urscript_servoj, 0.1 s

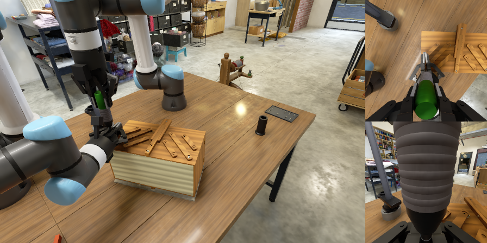R joints 5 9 121 51 32 10, 293 -62 208, -58 81 -11, 81 58 1, 2. L joints 50 9 81 90 90 -10, 317 -96 339, -1 1 -100, 87 50 0, 31. Camera 854 -306 619, -58 58 -57, 72 70 -3
servoj([0.0790, 0.1498, 2.1172, 0.8967, 0.5532, 0.1664]) # right
rq_move(249) # right
servoj([0.8781, 0.1652, 1.4115, 1.5738, 1.5761, -0.1718]) # left
rq_move(162) # left

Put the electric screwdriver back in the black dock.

servoj([0.0762, 0.1516, 2.1159, 0.8931, 0.5560, 0.1630]) # right
rq_move(255) # right
servoj([0.8789, 0.1654, 1.4135, 1.5754, 1.5782, -0.1706]) # left
rq_move(191) # left
